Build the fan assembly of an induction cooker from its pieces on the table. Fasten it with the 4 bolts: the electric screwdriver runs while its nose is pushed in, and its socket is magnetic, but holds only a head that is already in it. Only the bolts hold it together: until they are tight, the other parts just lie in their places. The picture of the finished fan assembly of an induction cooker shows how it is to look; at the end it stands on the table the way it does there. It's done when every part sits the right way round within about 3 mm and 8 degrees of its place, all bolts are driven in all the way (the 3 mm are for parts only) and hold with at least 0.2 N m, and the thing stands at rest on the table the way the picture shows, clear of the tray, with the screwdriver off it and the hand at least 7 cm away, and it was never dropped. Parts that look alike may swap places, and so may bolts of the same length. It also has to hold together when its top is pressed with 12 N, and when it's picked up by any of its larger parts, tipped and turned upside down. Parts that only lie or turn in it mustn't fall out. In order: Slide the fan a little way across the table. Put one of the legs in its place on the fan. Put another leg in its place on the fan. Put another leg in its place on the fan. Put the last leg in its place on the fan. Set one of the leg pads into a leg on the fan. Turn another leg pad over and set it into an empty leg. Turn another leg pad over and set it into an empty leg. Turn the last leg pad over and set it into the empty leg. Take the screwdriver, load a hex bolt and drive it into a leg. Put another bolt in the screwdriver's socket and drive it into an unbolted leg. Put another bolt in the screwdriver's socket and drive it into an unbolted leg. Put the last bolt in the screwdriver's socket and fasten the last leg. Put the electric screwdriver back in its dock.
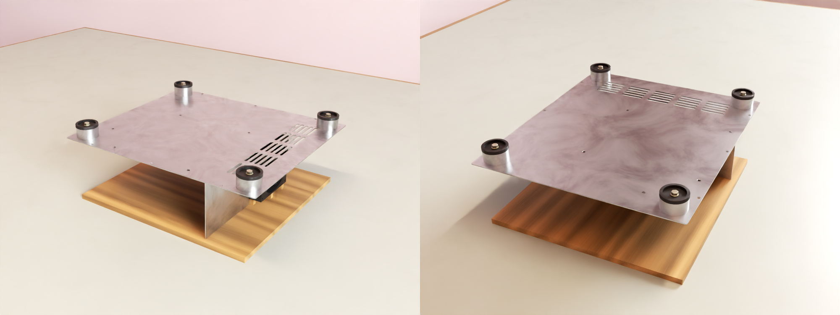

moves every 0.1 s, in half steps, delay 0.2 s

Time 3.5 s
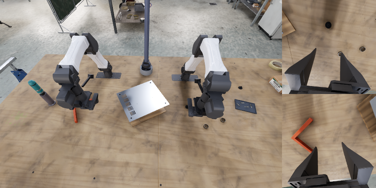C551 R423654357501600503600499492075 L570655345499600501600501492075

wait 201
R496498502500502500500 L496500498
R485494508500506500500 L485502494498496498500
R471490515498512502500 L470502487496492496500
R454486525498518502500 L450498483493488495500
R441482535498524502500 L434494481491484495500
R426482544496532502500 L421492478487480495500
R420484555498534502500 L411490478485476496461
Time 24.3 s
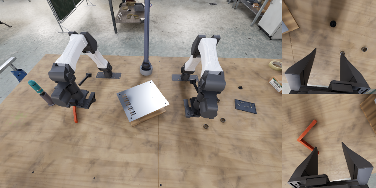C551 R415653361500600503598500481075 L562655343502600498600498500075

R414488560498536500500 L403488478483474496500
R412492562498536500500 L397488477484474498500
R411496566498536502500 L395490481484474500500
R415498568500536502460 L398492485484474502500
R417498569500536502460 L400492487484474504500
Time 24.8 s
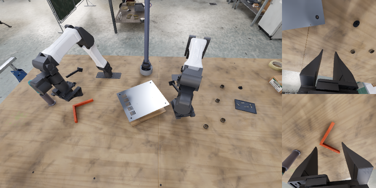C551 R394651374500600502588501453075 L538651338505599485598498521036

R419502571500536500460 L402494489487474506500
R419508571500536500471 L411498492487476506500
R419512571502538500500 L421502495489480505500
R419510569500538502500 L431506495490484505500
R419512569500538502500 L439510493492486505500
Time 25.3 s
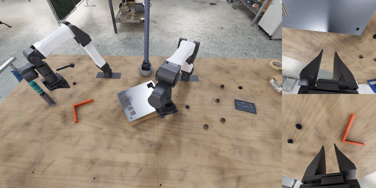C551 R374652391500600502569502428024 L516649336504596473591507540036

R419514569500538502500 L453518495496488502500
R419520571500538500500 L467522496500492500500
R417526571500538500500 L481524496502494498500
R419530569500536502500 L490522497502496496500
R428532562500532502500 L496518500
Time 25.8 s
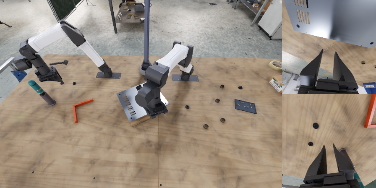C551 R356656408500600502543502410024 L506652335504596471587511547036

R444534556502528500500 L498514500502500498500
R453538549502524500500
R462542540502518500500
R473542531502514500500 L500514504
R484540522502510498500 L500512504
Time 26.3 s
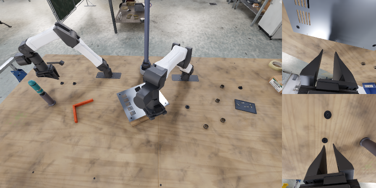C551 R343664421500600503524503403024 L506653335504596471587511548036

R493534513 L500508504502500498500
R499530508502504498500 L500500500
R503522506 L500496500
R503518506
hold
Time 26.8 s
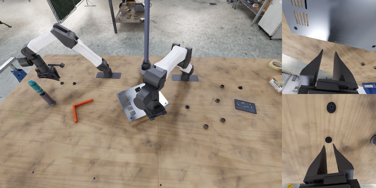C551 R341670423500600503520503402024 L506654335505596472587509548036

L498504500500500500500
hold
hold
hold
hold
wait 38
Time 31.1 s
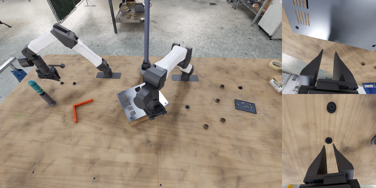C551 R341670423500600503520503402024 L506654335505596471587510548036

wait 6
R503510506 L500504500
R501518506 L496512498
R501528506 L492522499502500498500
R501534506500502498500 L494538501506500495500
R503536506 L494552505507500493500
R503534506 L495552507507500493500
R504530504 L495544509
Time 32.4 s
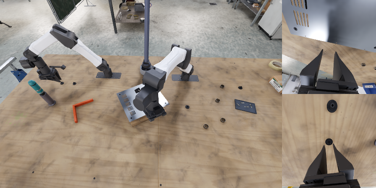C551 R340675423499600502519502402024 L505658335506596473587508548036

R502522504 L495526507502500498500
R502518504 L495514509500500500500
L495502507
R502512504500500496483 L493496511
L487494530504502502500
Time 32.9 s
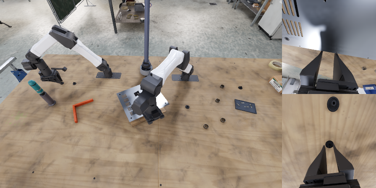C551 R340678423499600503519503402024 L505664337508597476588505548036

L480496557510506503500
R500508502502500498497 L474496591516508502500
R498506500 L467496624522510502500
R498504500500500500500 L462498633524512501500
L465498619521510504500
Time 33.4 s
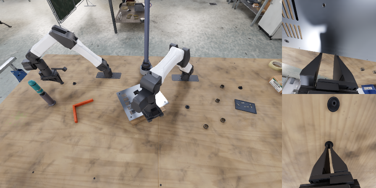C551 R340678423500600503520503402007 L503664344508597477588504548036

R498502500 L474498597
L484498588
L487496582514506502500
L487496580
L486498572
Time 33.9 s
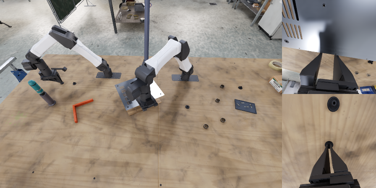C551 R340678423500600502520502402007 L498664358507598479588504547036

L487498566
L488498558
L491498547
L498500522508504499500
L506500497502500500500
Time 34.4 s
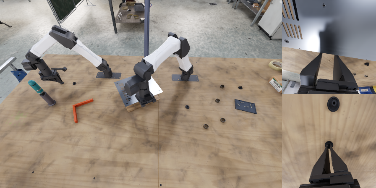C551 R340678423500600502520502402007 L497664362507598480588504547036

L510500477496498498500
L510500467492496499500
L507500469492496499500
hold
hold
L499502492
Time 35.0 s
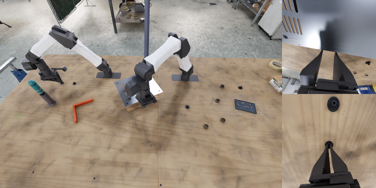C551 R340678423500600502520502402007 L498664358508597475587505548036

hold
hold
hold
hold
hold
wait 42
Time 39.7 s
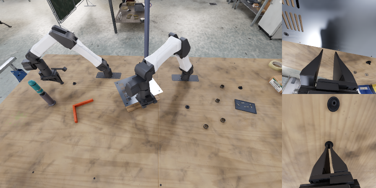C551 R340678423500600502520502402007 L498663357508597475587506548036

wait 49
L501502494
L504492496502500500500
L506478497502502500500
L509454491500502502500
L516440484
R498502500 L530446481498504504500
L546464479498506504500
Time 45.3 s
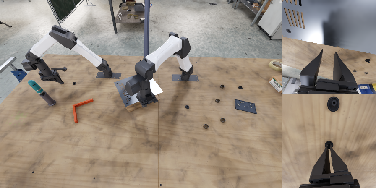C551 R340678423500600502520502402007 L499658357507597475588506548036

L568482476498508504500
L584494473496510504500
L593500472496512504500
L597504469494512505506
L599506469492512505500
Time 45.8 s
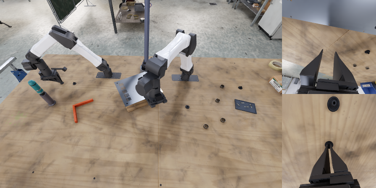C551 R340678423500600502519502402007 L514654350504596474590508543036

L599508471490512503500
L600508473490512503500
L599510471490512501500
L601510471488512499500
L603508469488512497500
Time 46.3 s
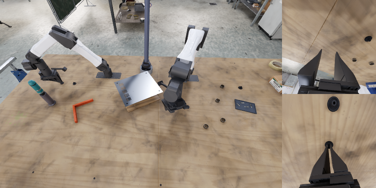C551 R340678423500600502520502402007 L538656343500595468594511533042

L601506471488512497500
L599506469485512496500
L598508473485512494500
L594512474487510493500
L586520476489510493500
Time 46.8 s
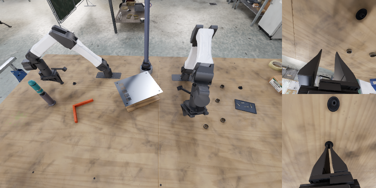C551 R340678423500600502520502402007 L563659335500591459597511523042

L576526480491508493500
L569528484493508493500
L559532487495506492500
L543536491
L528540495500502498500
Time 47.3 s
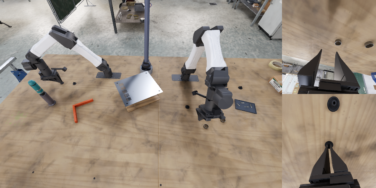C551 R340678423500600502519502402007 L582663330502587452599506515042

L516534498
L510528501502502500500
L506522499
L506520501
hold
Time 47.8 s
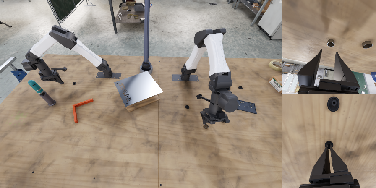C551 R340678423500600502519502402007 L587669328504587451599504514042

hold
hold
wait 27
L500518500
L500526500
L502534502500500500500
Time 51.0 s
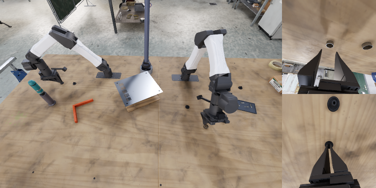C551 R340678423500600502520502402007 L588671328504587451599504514042

L502538502
L500536500
L500530498
L502524500
L500520502
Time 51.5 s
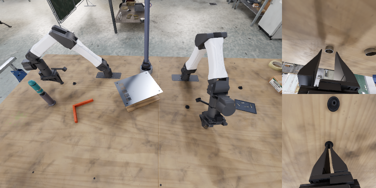C551 R340678423500600502520502402007 L588677327504586450599504514042

hold
L502512504
L502512504502500500480
hold
hold
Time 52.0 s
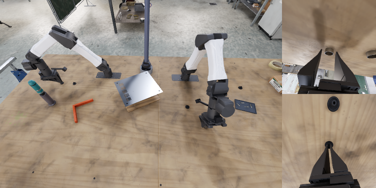C551 R340678423500600502519502402007 L588678327504586450599504514038

hold
hold
L500510504502500500496
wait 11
L500504502
L496486496500500500500
L493466493498500500500
L487448493496502498500
L472438497496506498500
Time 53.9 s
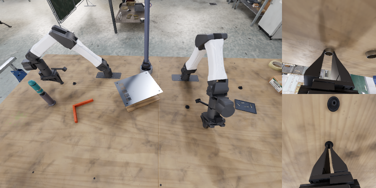C551 R340678423500600502520502402007 L587677328504587451599504514025

L448438504494514499500
L426446508494518501500
L411456514496522500500
L403462519498524500500
L401464519498526500500
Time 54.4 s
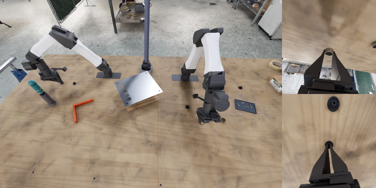C551 R340678423500600502520502402007 L574667330498586449600504502025

L401466519498526500500
L400470521500528498500
L396474523500528498500
L396474523500526500500
L396476523498526500500
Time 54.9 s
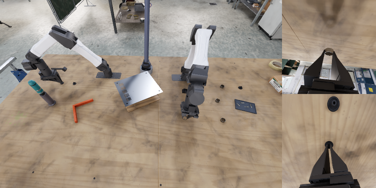C551 R340678423500600502520502402007 L549662335486587452598503478025

L394480526500526500500
L392484528502526498500
L394482526502526498500
L396478525502528498500
L394476528502530500500
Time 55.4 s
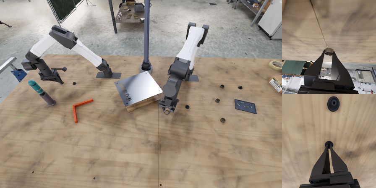C551 R340678423500600502520502402007 L523656341476586456590503457025

L393478532500530500500
L393480532500530498500
L395484532502528498500
L399484533502528498500
L407486536502528498500
